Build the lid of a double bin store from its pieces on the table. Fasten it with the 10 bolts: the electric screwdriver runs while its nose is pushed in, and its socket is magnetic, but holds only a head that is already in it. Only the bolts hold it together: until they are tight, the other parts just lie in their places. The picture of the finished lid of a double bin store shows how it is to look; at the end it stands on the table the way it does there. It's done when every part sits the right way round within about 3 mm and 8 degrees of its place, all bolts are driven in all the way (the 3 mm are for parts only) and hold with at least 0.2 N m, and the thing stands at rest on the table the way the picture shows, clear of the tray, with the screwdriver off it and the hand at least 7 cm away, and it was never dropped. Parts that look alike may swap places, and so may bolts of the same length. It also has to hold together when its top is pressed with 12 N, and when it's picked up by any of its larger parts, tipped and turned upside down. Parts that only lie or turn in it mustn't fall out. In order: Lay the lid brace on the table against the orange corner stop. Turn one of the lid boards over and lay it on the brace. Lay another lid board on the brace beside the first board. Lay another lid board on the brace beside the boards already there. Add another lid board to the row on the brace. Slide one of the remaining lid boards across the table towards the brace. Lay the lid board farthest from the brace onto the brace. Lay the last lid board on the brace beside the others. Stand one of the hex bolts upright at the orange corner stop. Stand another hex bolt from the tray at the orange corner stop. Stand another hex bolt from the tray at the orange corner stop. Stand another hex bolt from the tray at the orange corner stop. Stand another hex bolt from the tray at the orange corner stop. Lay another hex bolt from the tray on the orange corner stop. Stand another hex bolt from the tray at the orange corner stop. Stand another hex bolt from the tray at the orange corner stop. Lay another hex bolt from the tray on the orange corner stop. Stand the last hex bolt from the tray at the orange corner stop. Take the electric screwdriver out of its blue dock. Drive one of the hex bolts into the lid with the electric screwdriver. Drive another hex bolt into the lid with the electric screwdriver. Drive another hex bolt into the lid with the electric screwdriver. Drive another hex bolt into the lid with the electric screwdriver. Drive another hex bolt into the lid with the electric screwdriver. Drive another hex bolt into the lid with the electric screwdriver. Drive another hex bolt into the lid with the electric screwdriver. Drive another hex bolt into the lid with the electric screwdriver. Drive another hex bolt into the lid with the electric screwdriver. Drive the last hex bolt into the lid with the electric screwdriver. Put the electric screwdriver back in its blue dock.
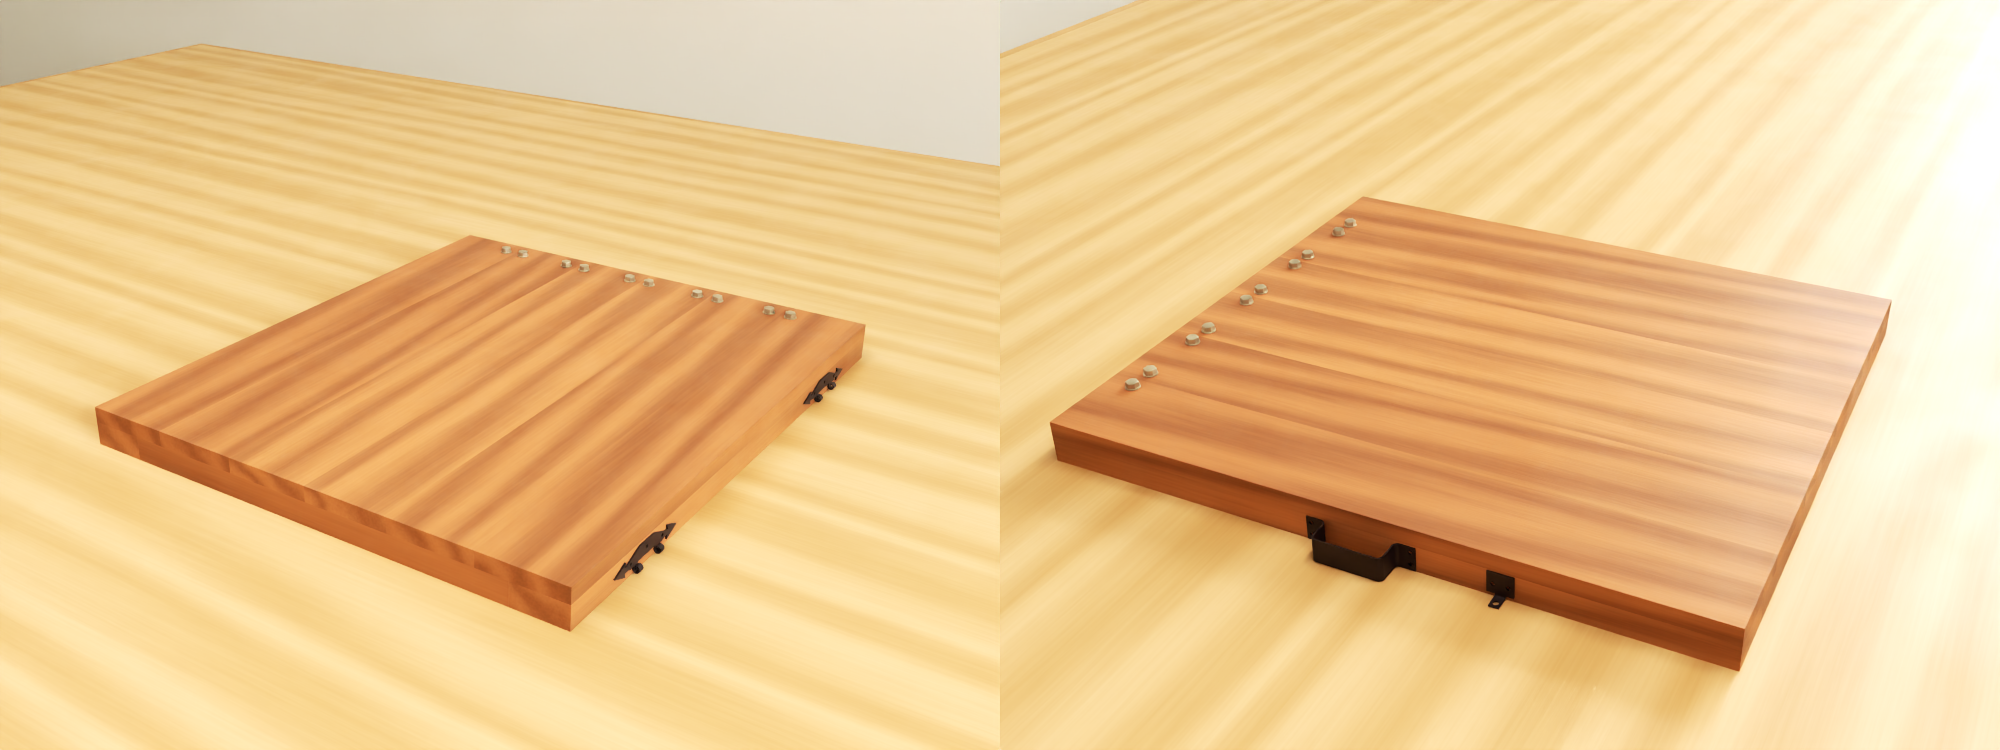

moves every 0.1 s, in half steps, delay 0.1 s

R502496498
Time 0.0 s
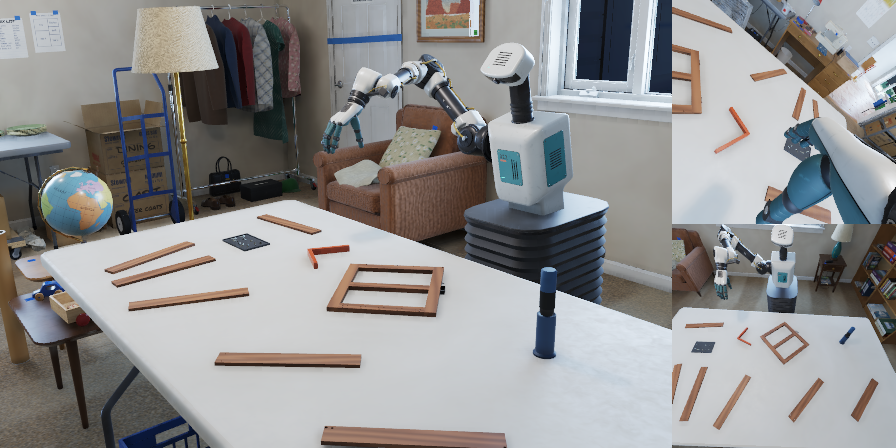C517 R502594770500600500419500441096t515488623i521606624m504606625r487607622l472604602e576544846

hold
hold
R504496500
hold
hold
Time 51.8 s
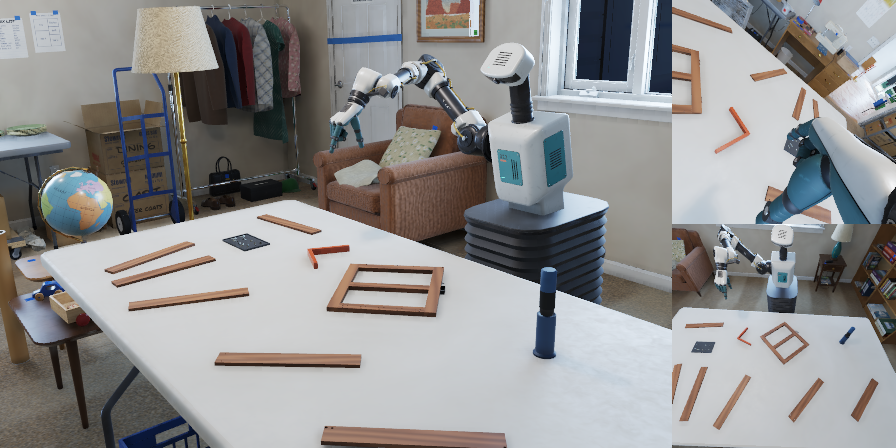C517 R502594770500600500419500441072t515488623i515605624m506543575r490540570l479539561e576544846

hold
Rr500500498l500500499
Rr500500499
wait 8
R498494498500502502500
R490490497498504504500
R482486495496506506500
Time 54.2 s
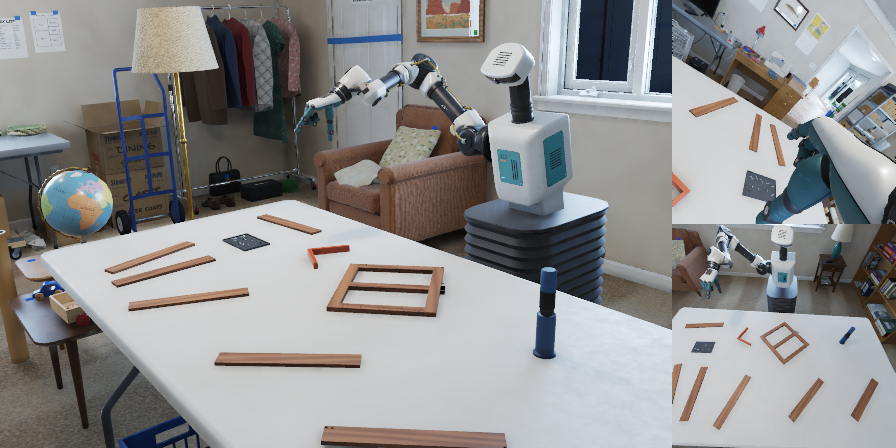C517 R474579763467593482417463459072t515488623i515605624m506544574r490540566l479539560e569542839

R456462465483496523500
R461468462483492521500
R471476458485488517500
R479488455489484515500
R487500453493482511500
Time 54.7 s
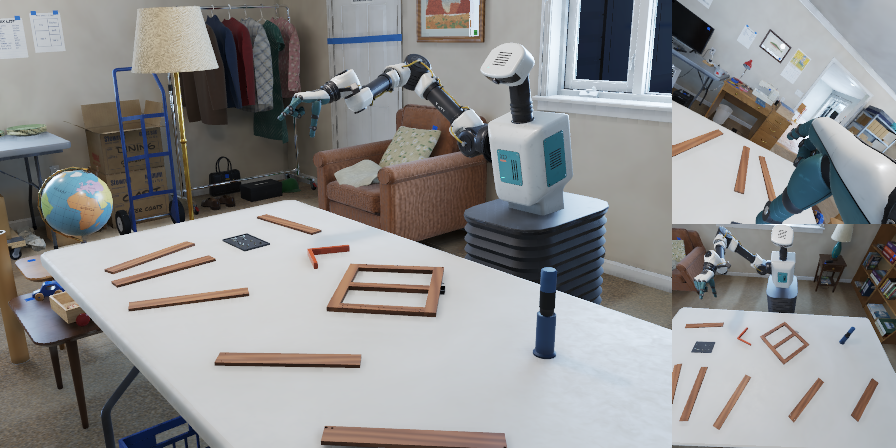C517 R464572752455583468427445459072t515488623i515605624m506544574r490540566l479539560e563543834

R493514454496480506500
R501528456500478500500
R507540461504478496500
R512552467507480491500
R514564475511480487500
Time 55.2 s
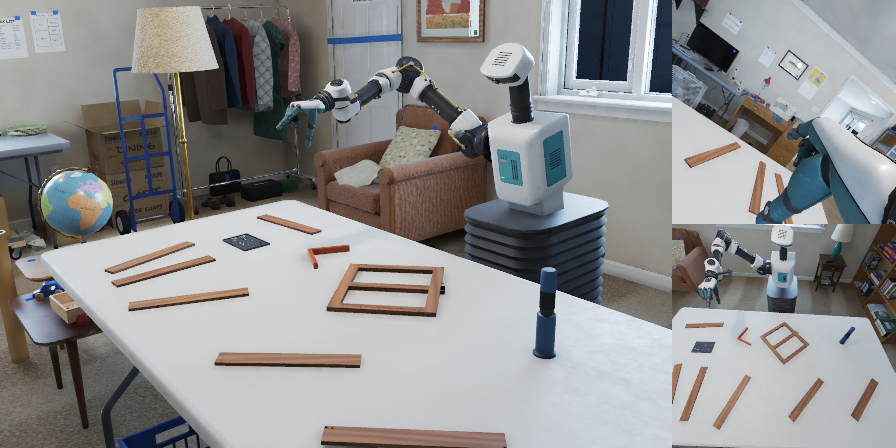C517 R464581742462585462435447446072t515488623i515605624m506544574r490540566l479539560e556545828

R517572483515482485500
R518578493517486483500e473520484
R518578503521488481500
R519596515524492476500
R515580521525496478500
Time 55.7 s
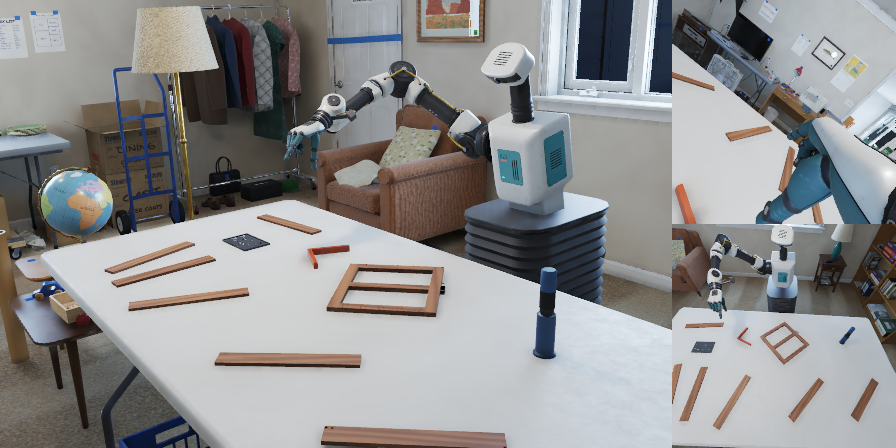C517 R468603741480594473435467431072t515488623i515605624m506544574r490540566l479539560e550548823

R518572523523498480500
R516568527523498482500
R514560529523500484500
R512552527521502487500
R510542525517504489500
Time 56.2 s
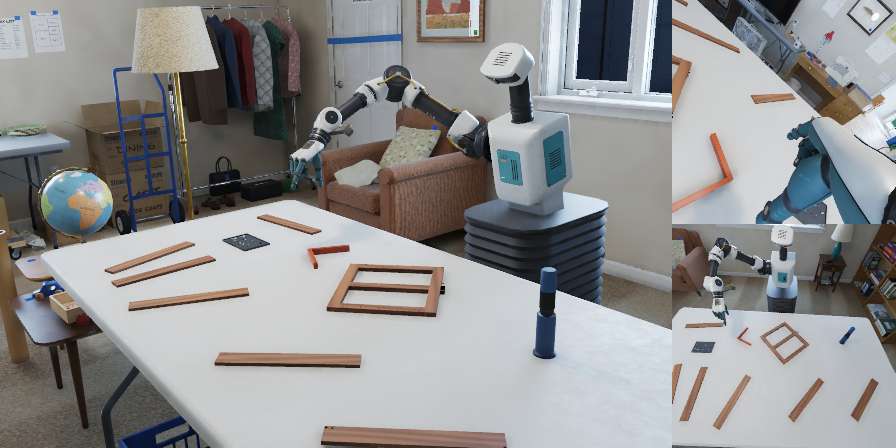C517 R471620748495599491432490427072t515488623i515605624m506544574r490540566l479539560e547551820

R508534524515504491500
R505524520512502493500
R505514512508502495500
R504504506
R504498502502500500500
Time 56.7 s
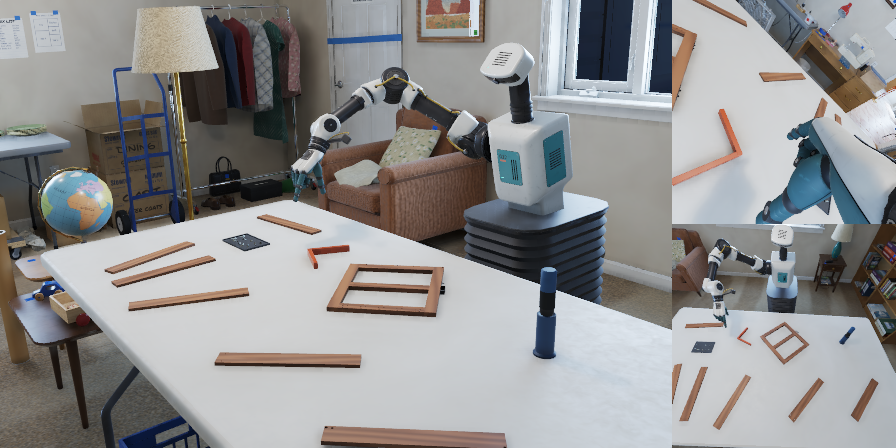C517 R472627753500600500430500428072t515488623i515605624m506544574r490540566l479539560e545552819

hold
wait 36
R506498498498498500500
R514500495496494500500
R524504492494488500500
R533504488490482503500
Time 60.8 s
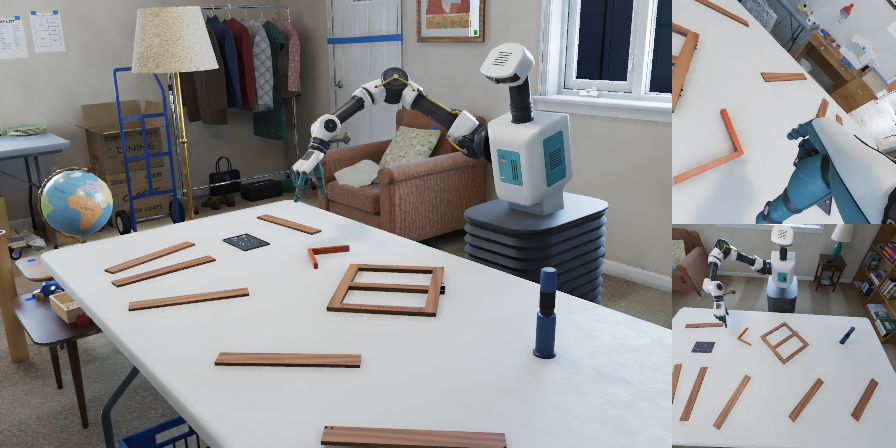C517 R473627752500600498433499426072t515488623i515605624m506544574r490540566l479539560e545552821

R543506483486476503500
R551506481482474505500
R557504476480472507500
R560500474479470509500
R562496472477470512500
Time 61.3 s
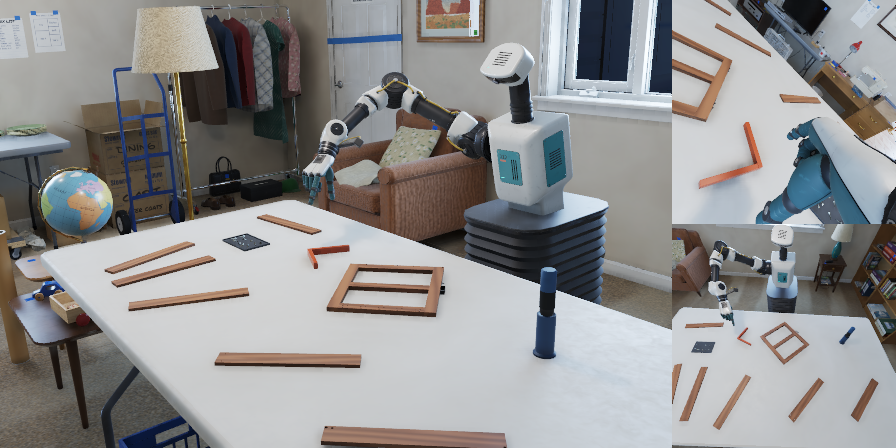C517 R484629747498599485450486414072t515488623i515605624m506544574r490540566l479539560e547559831

R560494472477474514500
R558490472479476513500
R553488476481480513500
R545488479483484511500
R537490484487488509500
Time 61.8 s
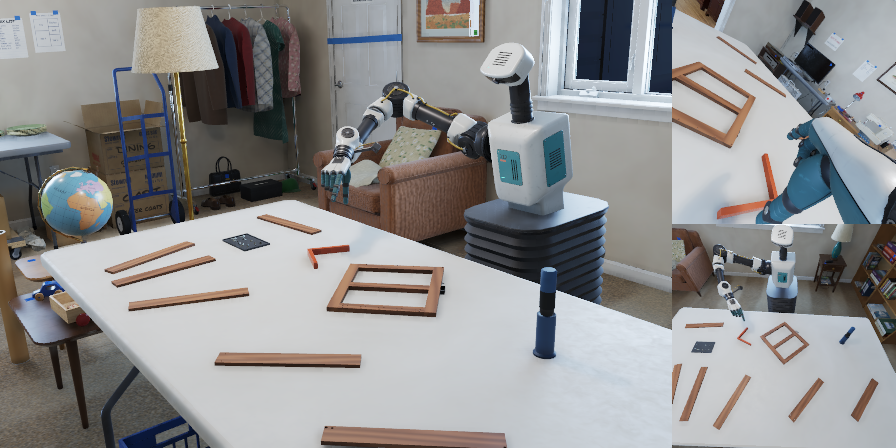C517 R498628739492594466472465411072t515488623i515605624m506544574r490540566l479539560e549568841

R527492488490492507500
R516494495494494504500
R506494498498498502500
hold
R504496500
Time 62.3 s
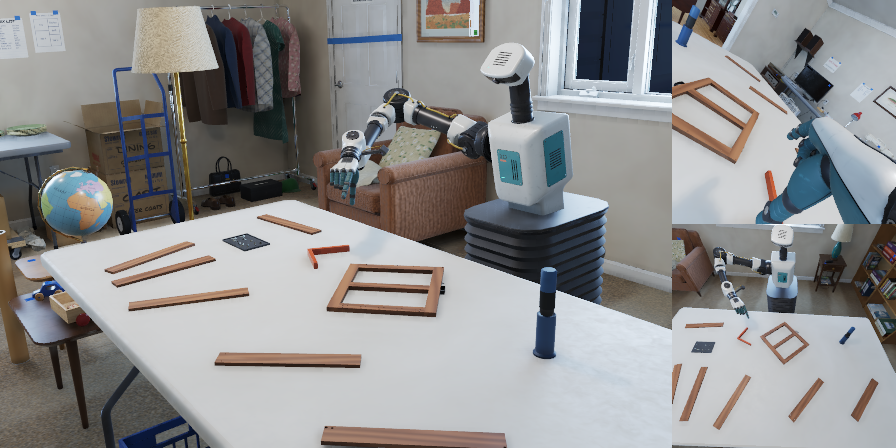C517 R502627737490591460478459411072t515488623i515605624m506544574r490540566l479539560e550571843

hold
hold
R502496500
hold
hold
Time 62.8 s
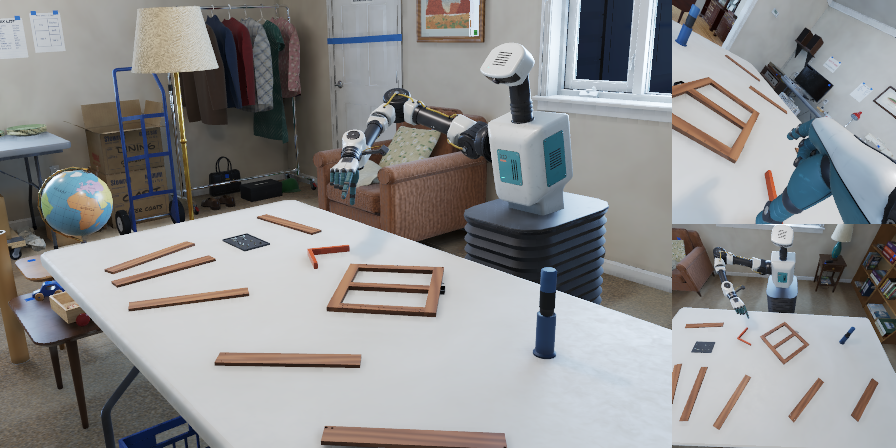C517 R502627737490591460478459411072t515488623i515605624m506544574r490540566l479539560e550571843

hold
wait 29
R504488500
R504476500e504478500
R504460502e506454498
R506448502500500502500e508432495
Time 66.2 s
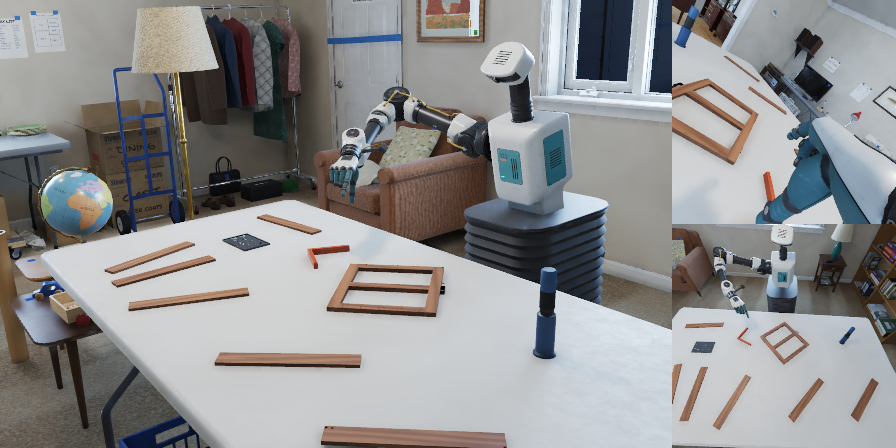C517 R502623737490591460478459411072t515488623i515605624m506544574r490540566l479539560e551567843

R506442502e507418491
R504436502e509400483
R502430500500500500500e510380475
R502428500e512362465
R504426502e511352461
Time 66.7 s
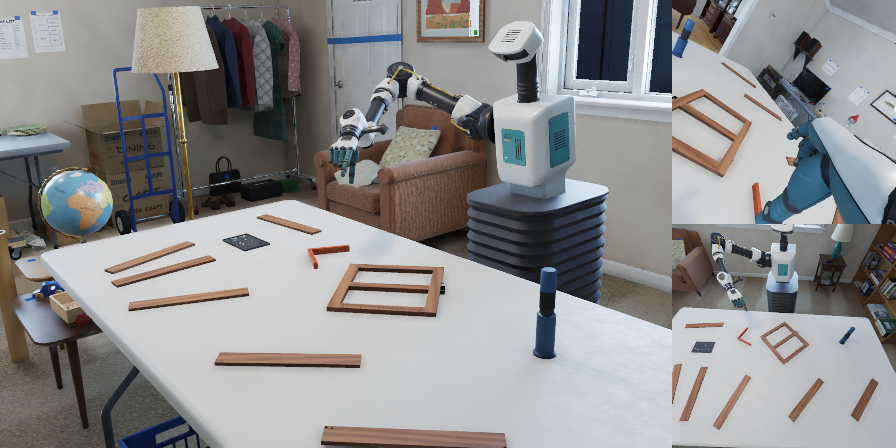C517 R502606736489591460478459412072t515488623i515605624m506544574r490540566l479539560e553544838

R505426508e507354459
R505430508e501358458
R503436508e491374460
R501442508e482394469
R501450508e478408477
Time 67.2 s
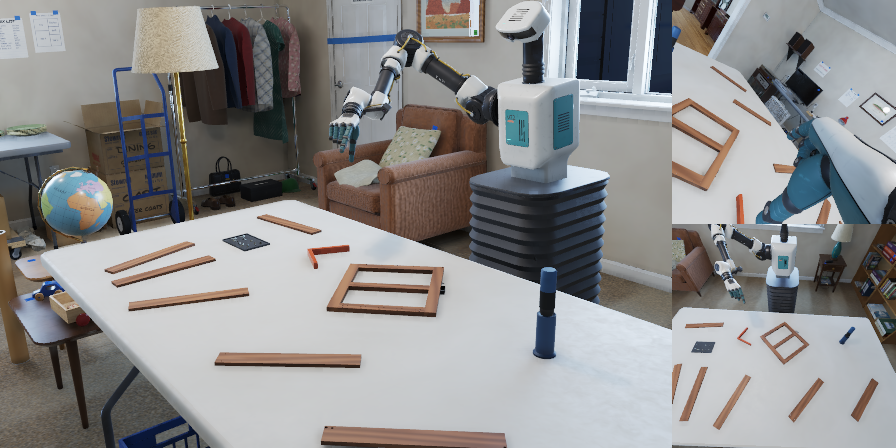C517 R502590736486591461476458412072t515488623i515605624m506544574r490540566l479539560e558519832

R501462508e477420480
R503474508500492494500e477434481
Re479452485
Re483468489
hold
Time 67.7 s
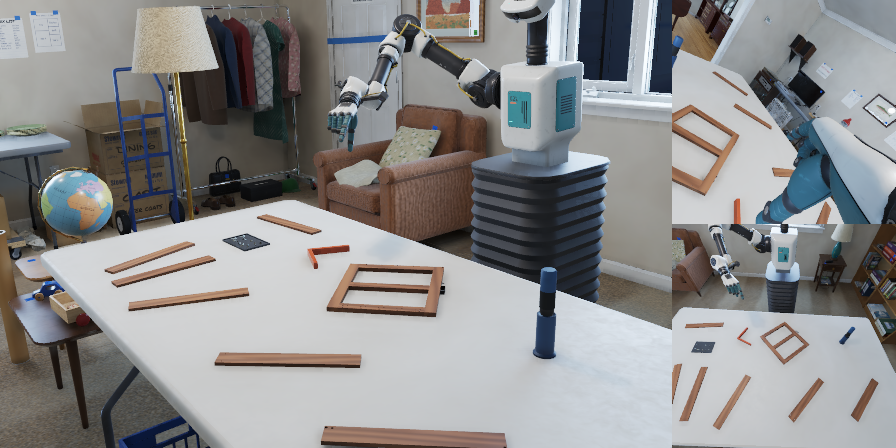C517 R502585737490591460478459412072t515488623i515605624m506544574r490540566l479539560e556508829

hold
hold
hold
hold
hold
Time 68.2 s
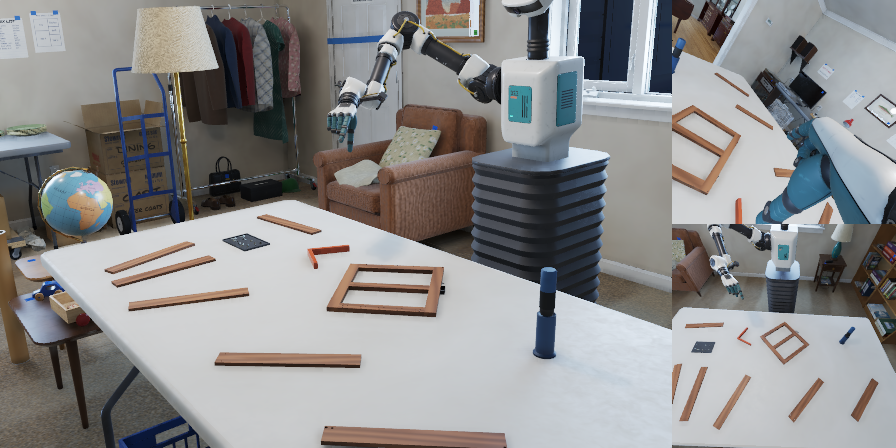C517 R502585737490591460478459411072t515488623i515605624m506544574r490540566l479539560e555508828

hold
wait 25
R504496498
R504494498
R504490500498498500500
R504486500494498500500
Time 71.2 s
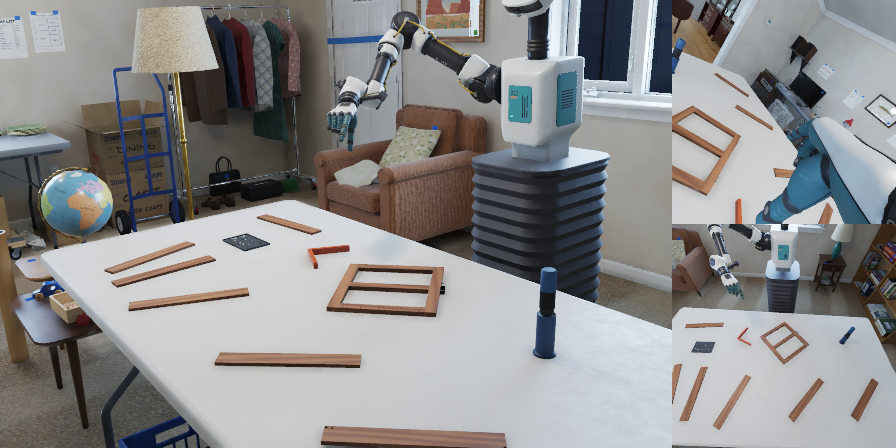C517 R502584737490591460478459412072t515488623i515605624m506544574r490540566l479539560e555508829

R506482500492498503500
R506478500492496503500
R508474499490494503500
R508470501488494503500
R510468501486494503500
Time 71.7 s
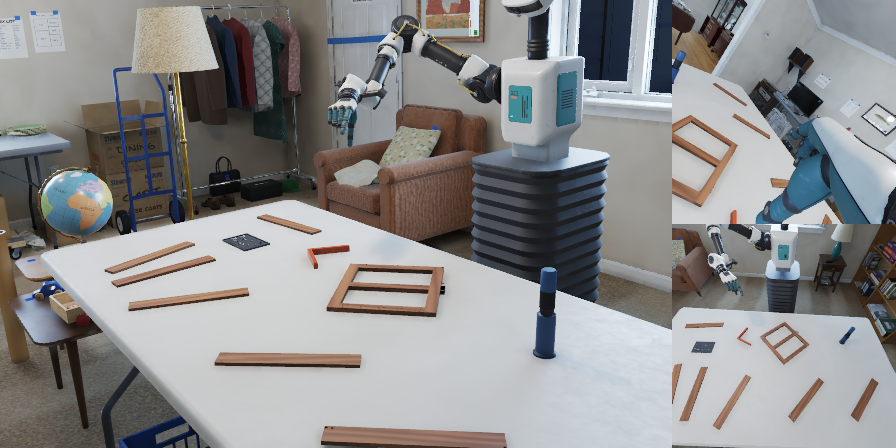C517 R502579738490587452482451414072t515488623i515605624m506544574r490540566l479539560e556512835

R512468503486494503500
R514466505486492503500
R518466507486490503500
R521466511486488503500
R523468513484488503500
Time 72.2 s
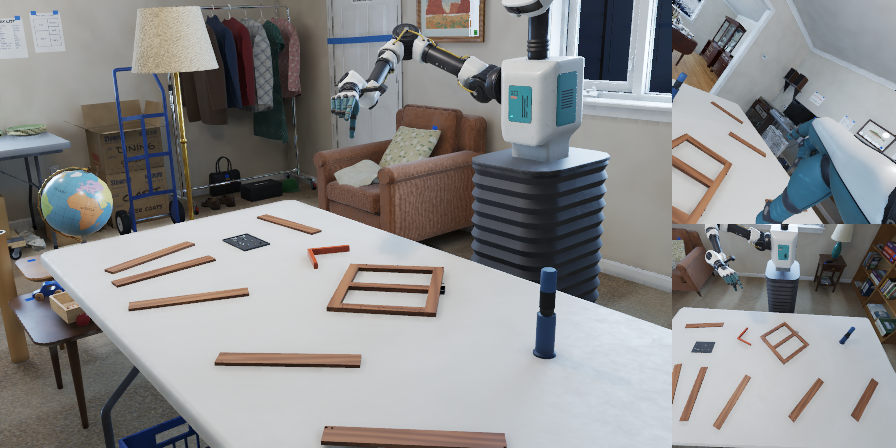C517 R506571739492581442490441420072t515488623i515605624m506544574r490540566l479539560e558519844

R527470514486488503500
R529474514486488503500
R531478516488486505500
R533484518488486505500
R535490518490486505500
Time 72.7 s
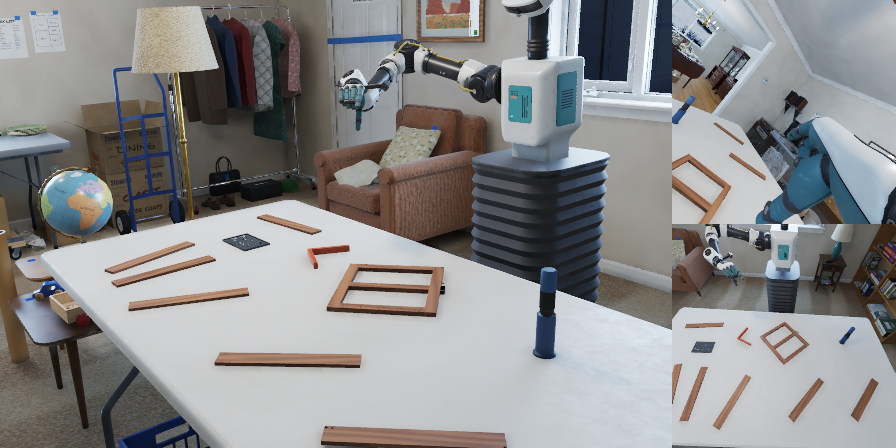C517 R513565743496574432501432426072t515488623i515605624m506544574r490540566l479539560e561533854

R537496518492486505500
R537504518496486504500
R537512516498486504500
R537520514500488504500
R535526512502490504500
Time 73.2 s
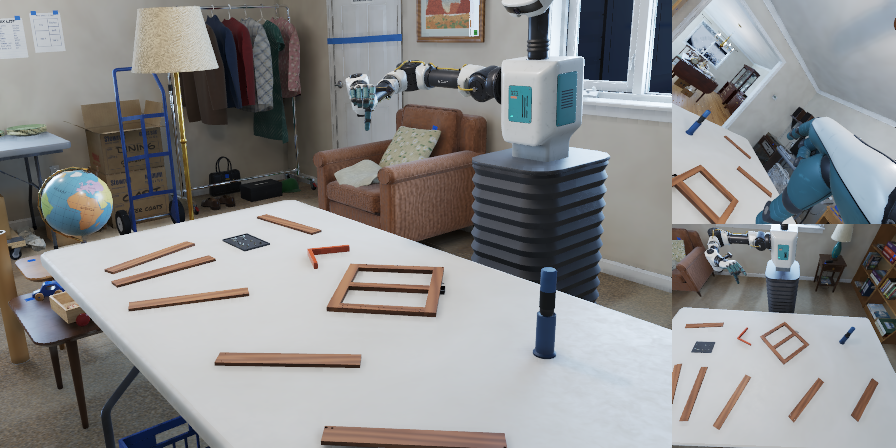C517 R522567748501571429511430430072t515488623i515605624m506544574r490540566l479539560e564551860

R531532508504492504500
R528538504506492504500
R524544498508494503500e509574491
R522548495510496503500e509578485
R517552491512500503500
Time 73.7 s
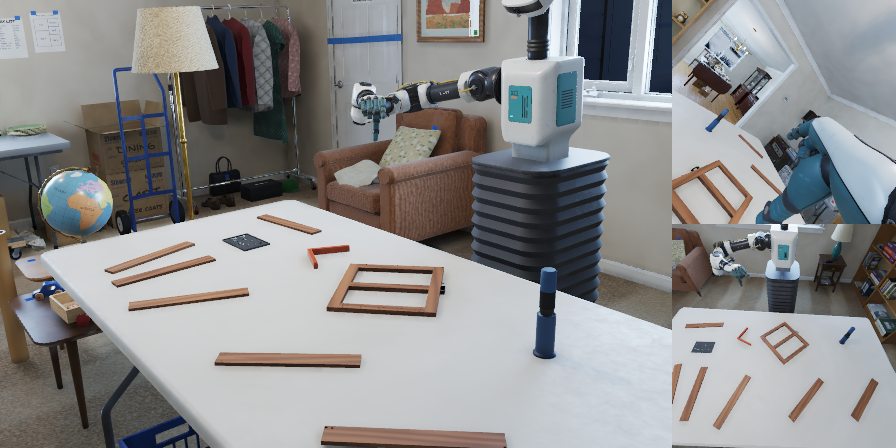C517 R528578749502575433517434427072t515488623i515605624m506544574r490540566l479539560e566572859

R513554485512502501500
R507556482514504501500
R502556476514506501500
R498554474514508501500
R498552470514510499500
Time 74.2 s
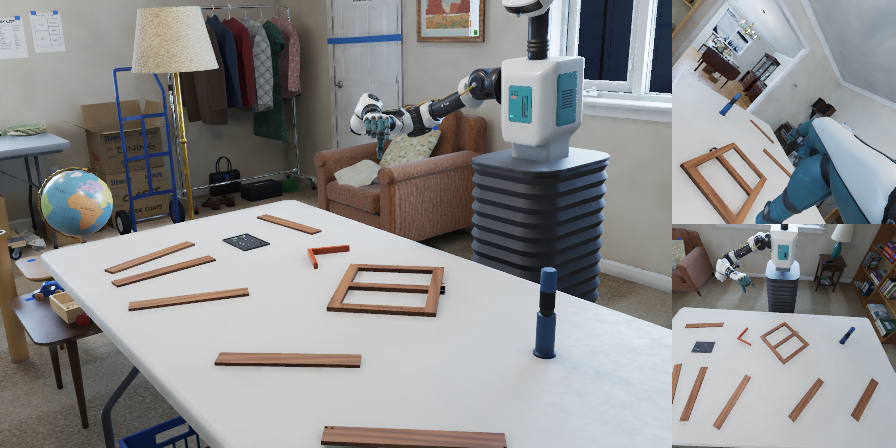C517 R529593745499581442514443419072t515488623i515605624m506544574r490540566l479539560e568591850

R496550468514512497500
R494546466514514497500
R490544467514514497500
R490540467514514497500
R490536465512516497500
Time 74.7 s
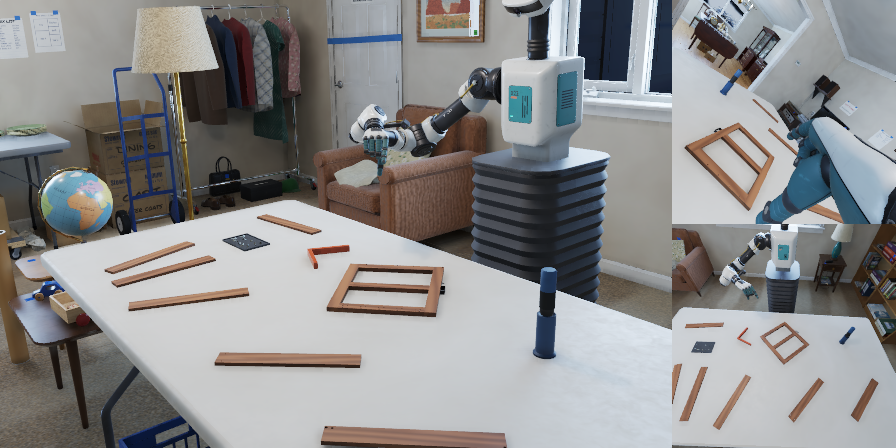C517 R527606738496588452503452412072t515488623i515605624m506544574r490540566l479539560e569605838

R490532465512516497500
R488528467510516497500
R488524469510516497500
R490520471508514495500
R492516472506514496500
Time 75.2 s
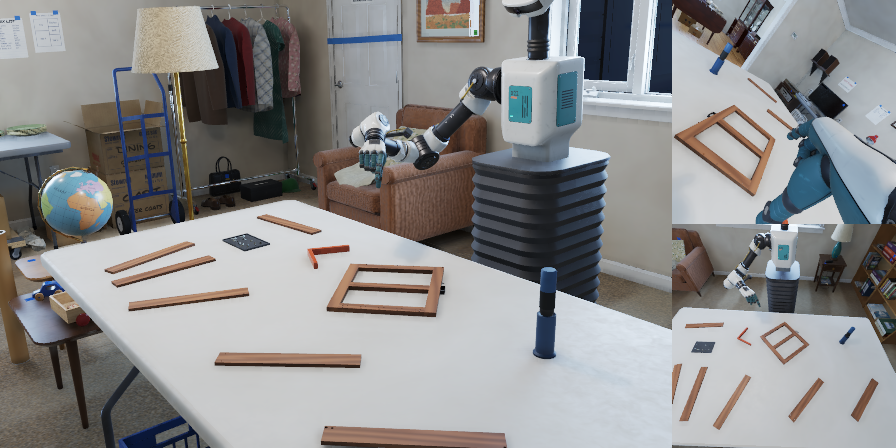C517 R524614730493592461490460409072t515488623i515605624m506544574r490540566l479539560e570612826

R492514474506512498500
R494510476506512498500
R495506480504510498500
R497506484504508498500
R497504486504506498500
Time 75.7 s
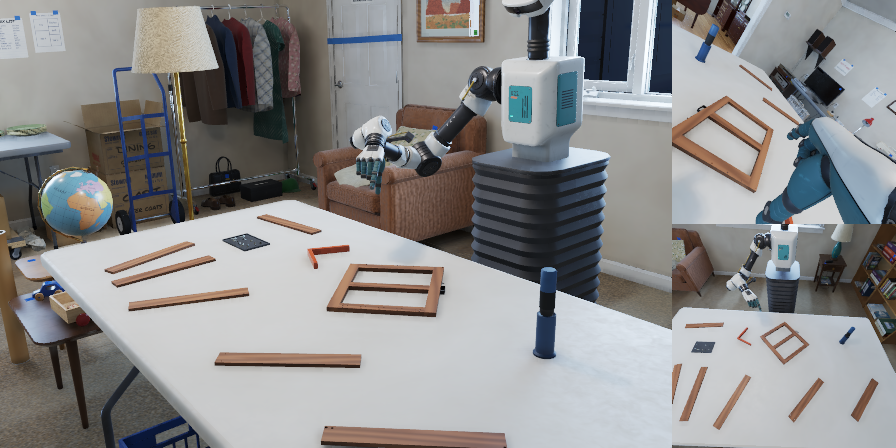C517 R521618725492594466480465409072t515488623i515605624m506544574r490540566l479539560e570616818

R499502490502506500500
hold
R502498498
R502496498
hold
hold
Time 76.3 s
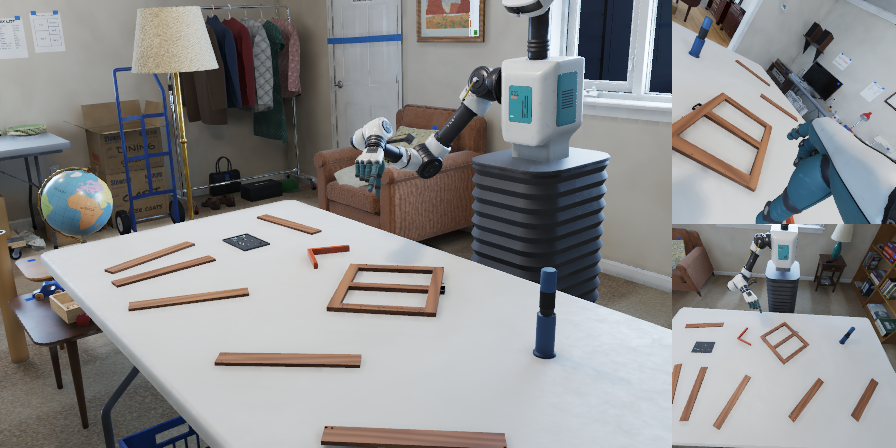C517 R521618723491594467477466409072t515488623i515605624m506544574r490540566l479539560e571617816

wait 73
R500494498498502500500t500510501i500484501
R493486490492502503500t500512501i500483498
R489474483486502507500t500513501i500485496
R486462475479502511500t500510497i501487483
R486450471473500516500t500511491i500491487
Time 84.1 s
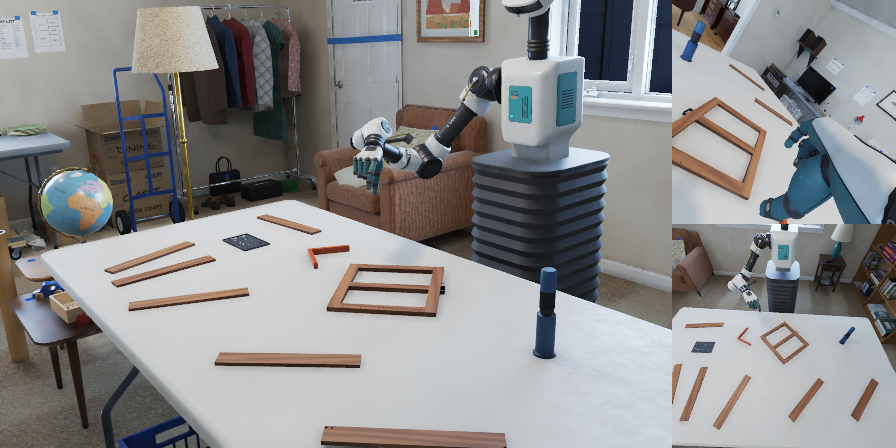C517 R518614720487590459478457413047t515502624i515584619m506544574r490540566l479539560e570617815

R488440471469496520500t501513483i500496492
R490432473467494522500t501511489i500500501
R491430479468494524500t500511500i502490495m500500498r500500498l500500498
R491428483468496524500t500517502i503481490m500500497r500500497
R491426489466496524500t502521499i504479488m500500497r500500497l501500497
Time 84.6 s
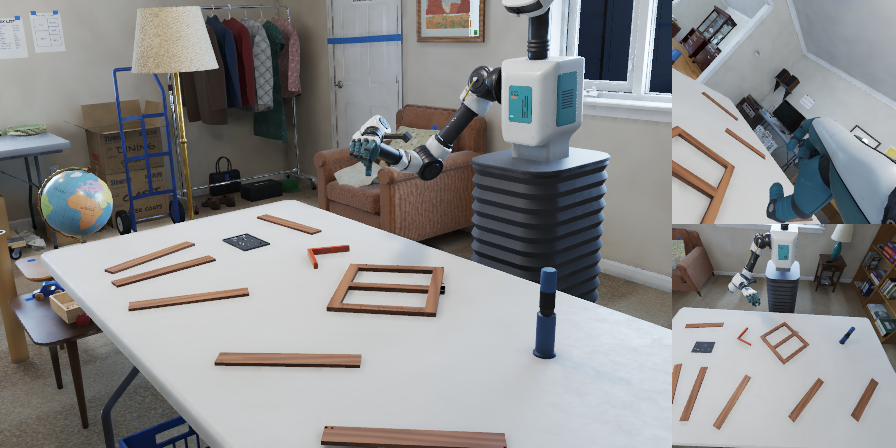C517 R514598713475572436491432427020t516521614i517570606m506544573r490540565l479539558e571618812

R490424495466500524500t500493496i499509502m500500502r500500501l500500501
R484424501468504524500t499487494m500500502
R476424508467508522500t499484496l500500502
R471426514465512522500m500500501
R463432520467516520500t500498499
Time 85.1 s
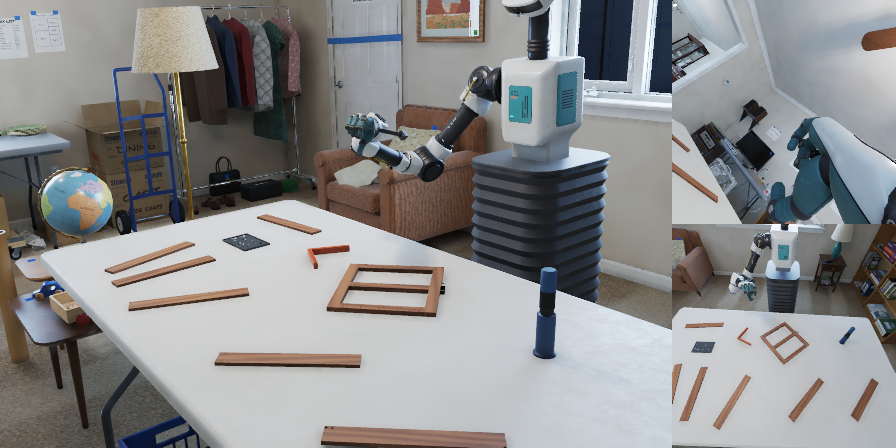C517 R508578714460544420505414450030t516516608i516578608m506543574r490540566l479539559e571618810

R456436525469522516500
R446446530473528510500
R442460530474532504500
R440472532478534499500
R442482532480536493500
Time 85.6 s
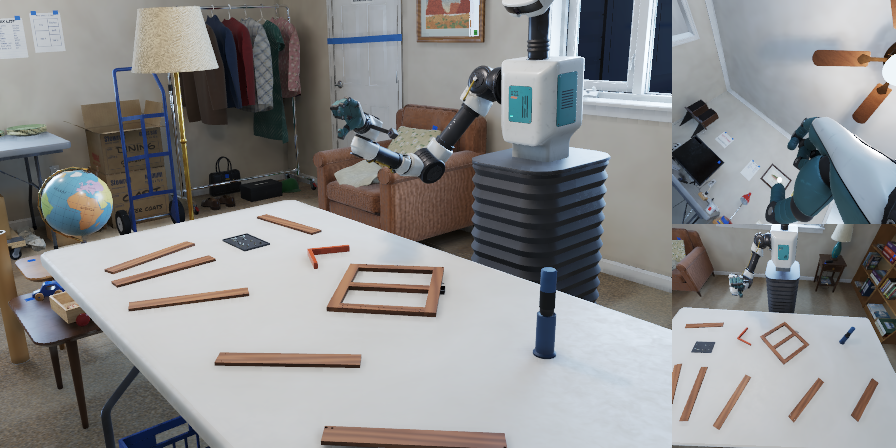C517 R493566721439523424502405470030t516516607i516579608m506543574r490540566l479539559e571619807

R442490532481536489500
R446498534483536487500
R448500535485536485500
R452502537483536485500e508504475
R454504539483536485500
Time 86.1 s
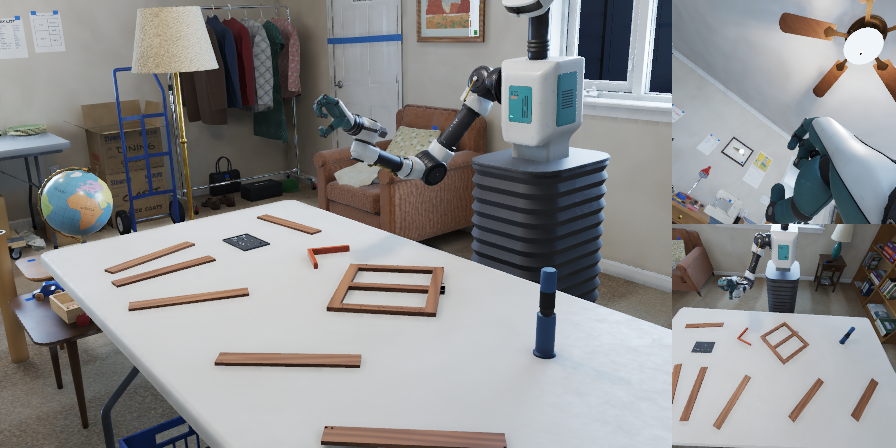C517 R478566731421521442484402487030t516516607i516579608m506543574r490540566l479539559e572620803

R459510541485536485500
R463512545487536485500
R463518551489536483500
R463530553493534478500
R463544551500530476500
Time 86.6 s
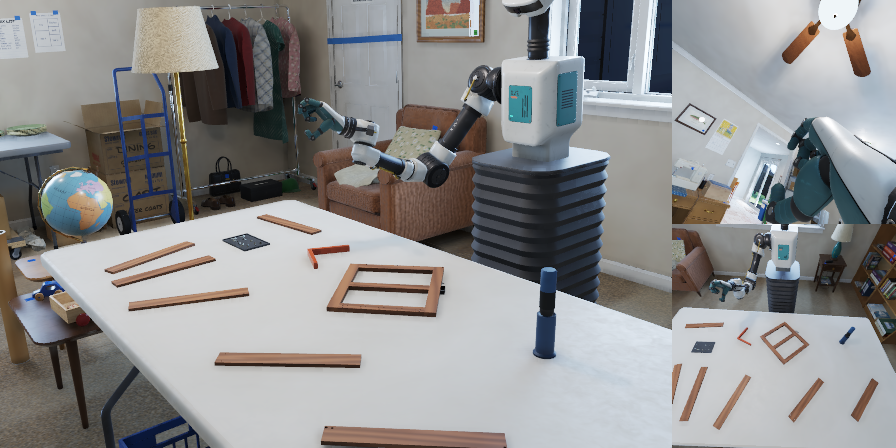C517 R466573745411531467466406506030t516515607i516579608m506543574r490540566l479539559e573621798

R467558544506526472500
R470568536512522467500
R478576528516516467500
R485580519520508465500
R491582511520502465500
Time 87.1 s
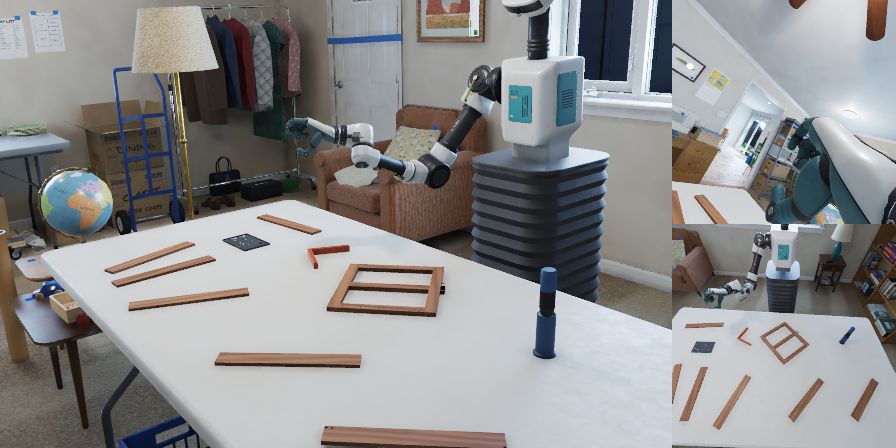C517 R459591753418555484444417502030t516515607i516579608m506543574r490540566l479539559e574621796

R496580502522498464500
R502580496522494466500
R509574491522488468500
R517572485520484469500
R523570480520480469500
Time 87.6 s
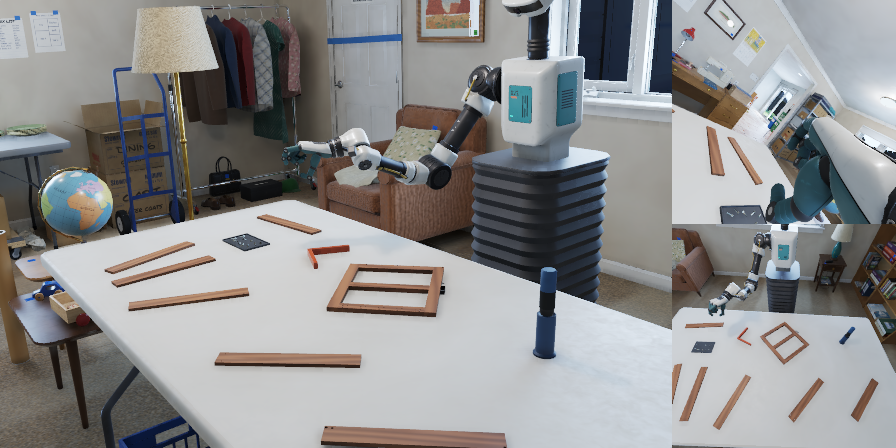C517 R460612753438578491424438484030t516515607i516579608m506543574r490540566l479539559e574622793

R524566476520478471500
R526564474518476473500
R528560470516474475500
R532556468515470477500
R536552468515468479500
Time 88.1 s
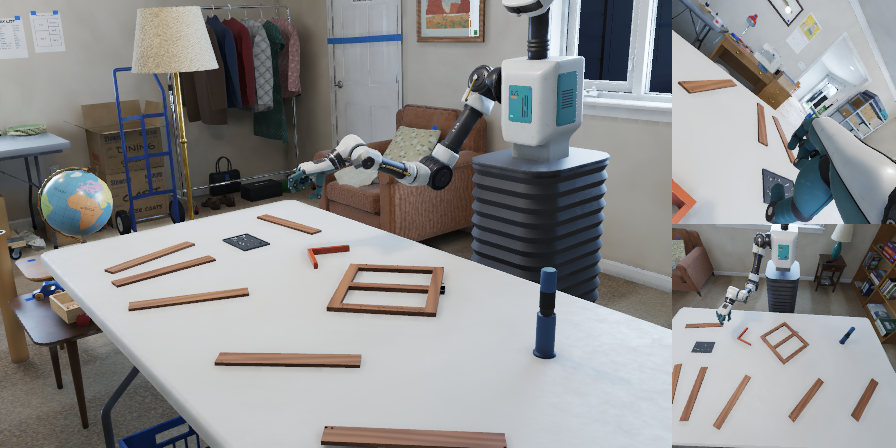C517 R467630746460591494418461458030t516515607i516579608m506543574r490540566l479539559e575622791

R540548467513468479500
R542544465513466479500
R544540465511466481500
R546538467509464481500
R548534471507466484500
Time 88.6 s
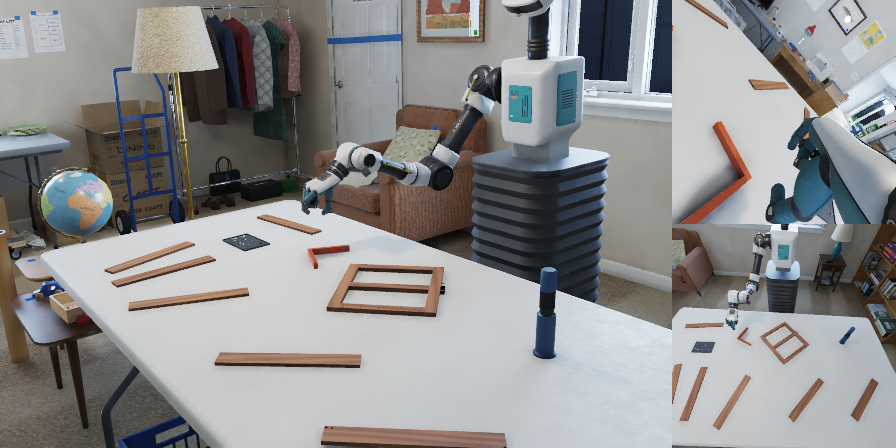C517 R478642738478597495430480432030t516515607i516579608m506543574r490540566l479539559e575622789

R546530473507468484500
R546526475507470486500
R545522479505474486500
R543520485505478486500
R537518490505482488500
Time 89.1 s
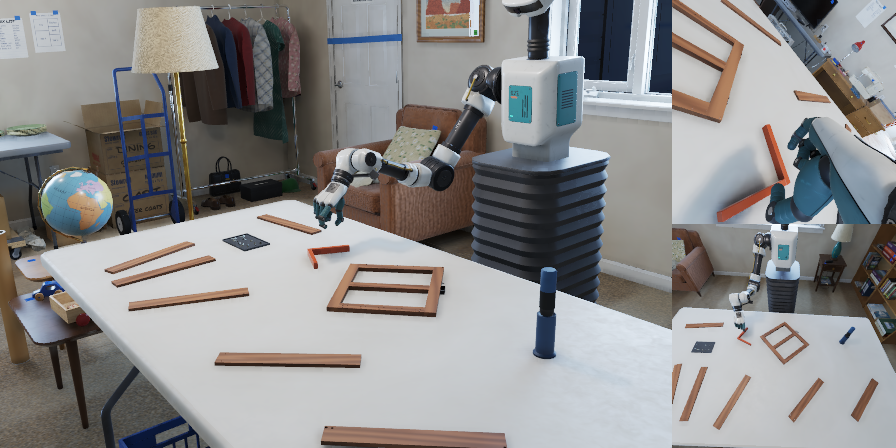C517 R490650732491600496447492416030t516515607i516579608m506543574r490540566l479539559e576622787

R532514494505486490500
R526510498505490490500
R520506501505494492500
R514502501504496494500
R508500499
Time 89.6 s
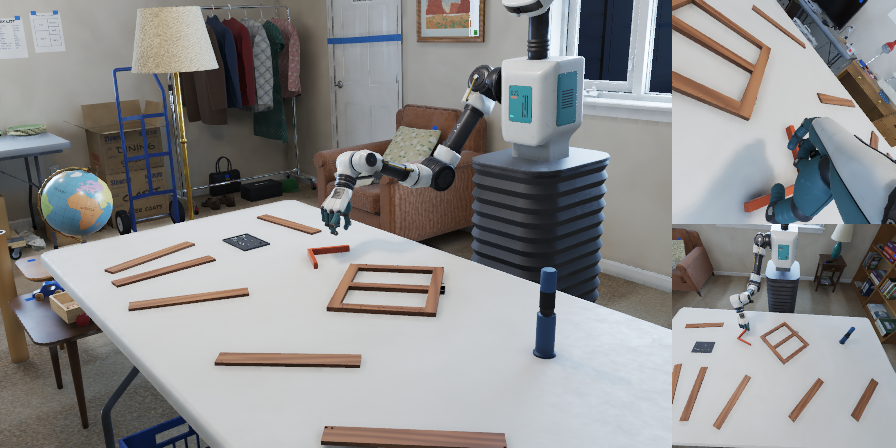C517 R496653732499600500454500411030t516515607i516579608m506543574r490540566l479539559e576622786

hold
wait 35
R502500500
R504508500
R504514498
R504514498
